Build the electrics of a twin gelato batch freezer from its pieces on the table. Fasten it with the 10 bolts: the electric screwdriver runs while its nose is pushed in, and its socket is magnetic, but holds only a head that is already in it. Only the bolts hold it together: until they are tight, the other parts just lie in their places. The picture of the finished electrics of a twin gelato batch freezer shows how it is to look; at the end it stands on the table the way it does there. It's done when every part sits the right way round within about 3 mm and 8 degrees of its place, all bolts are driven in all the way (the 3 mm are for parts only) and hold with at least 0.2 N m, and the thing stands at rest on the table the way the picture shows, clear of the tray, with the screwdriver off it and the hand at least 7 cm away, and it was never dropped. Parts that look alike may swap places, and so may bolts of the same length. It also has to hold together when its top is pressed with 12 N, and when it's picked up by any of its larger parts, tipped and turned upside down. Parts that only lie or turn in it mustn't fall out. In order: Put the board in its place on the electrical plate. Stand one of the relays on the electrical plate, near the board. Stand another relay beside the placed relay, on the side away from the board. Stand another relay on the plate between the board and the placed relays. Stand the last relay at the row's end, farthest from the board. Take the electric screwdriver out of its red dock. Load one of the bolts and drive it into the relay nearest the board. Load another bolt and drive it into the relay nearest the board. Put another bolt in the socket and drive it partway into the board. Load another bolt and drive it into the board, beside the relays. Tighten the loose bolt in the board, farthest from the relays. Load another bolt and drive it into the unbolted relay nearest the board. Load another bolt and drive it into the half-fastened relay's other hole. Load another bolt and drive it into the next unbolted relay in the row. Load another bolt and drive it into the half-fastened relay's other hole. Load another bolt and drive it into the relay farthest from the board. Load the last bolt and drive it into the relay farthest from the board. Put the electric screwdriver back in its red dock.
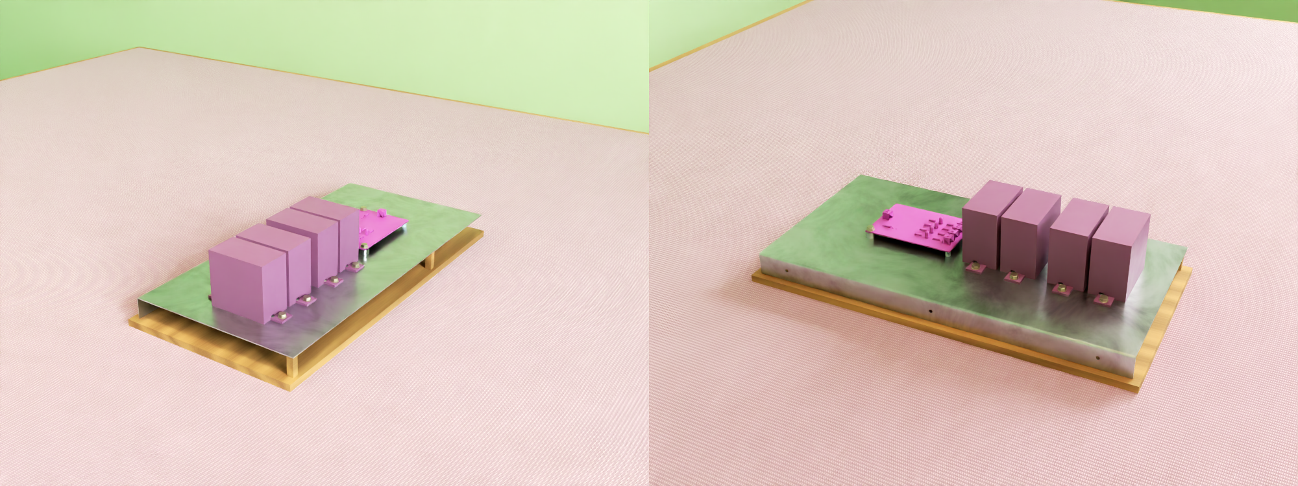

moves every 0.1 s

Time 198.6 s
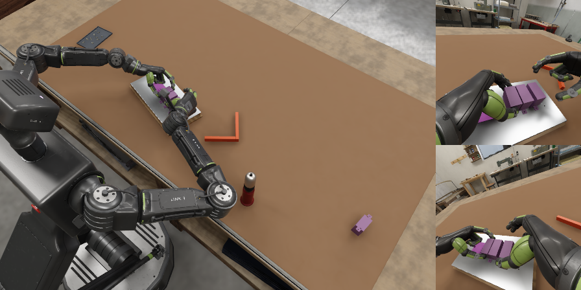C557 R451749462451557566580500559074t516502624i524591625m507592625r490541566l479539559e492732349 L437761481543571444420501440047t516485624i524423625m506423625r490457556l478458551e323717480

L500499499
hold
L500499499
Lt501488498i499507499m500507498
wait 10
Lt500488498
hold
hold
hold
hold
hold
Li500506499
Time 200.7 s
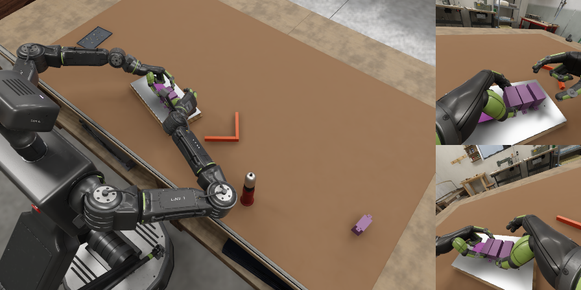C557 R452749462451557566580500559074t516502624i524591625m507592625r490540566l479539559e492732349 L437761481543571444420501440042t515482624i523425625m507425625r490457556l479458551e323717480

Lt500490499m500506499
Lt500496500i500502500m500502500
Lt500502500i500498500m500498500
Lt500505500i500493500m500493500r500501501l500501501
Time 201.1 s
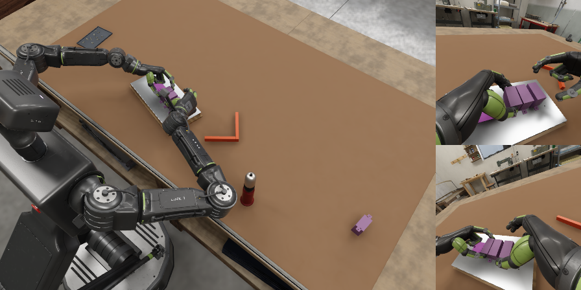C557 R451749462451557566580500559074t516502624i524591625m507592625r490540566l479539559e492732349 L437761481543571444420501440043t515482624i524425625m507425625r490457556l479458551e323717480

Lt500518500i500481500m500482500r500501505l500501504
Lt500516500i500485500r500501505l500501504
Lt500509500i500492500m500491500r500501506l500501505
Lm500499500r500501505l500501504
